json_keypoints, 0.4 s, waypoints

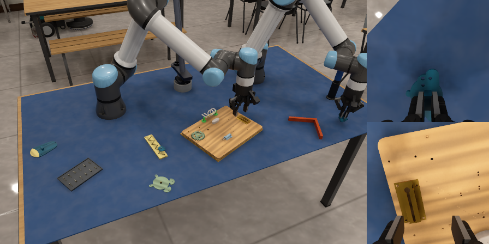R 403 120 85, 1 0 -100, 15 -99 0, 54. L 585 587 55, 0 -1 -100, -67 -74 0, 7. Camera 1337 -578 925, -71 31 -63, 40 92 1
{"right": {"points": [401.9, 119.0, 205.3, 397.1, 156.0, 85.4, 408.5, 83.0, 85.2]}, "left": {"points": [584.6, 587.6, 175.4, 575.9, 576.8, 55.5, 594.0, 596.6, 55.4]}}

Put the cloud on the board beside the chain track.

{"right": {"points": [402.3, 63.7, 219.8, 413.1, 98.7, 99.9, 392.2, 28.8, 99.7]}, "left": {"points": [540.0, 457.9, 208.9, 532.2, 450.7, 88.9, 547.5, 463.8, 88.8]}}
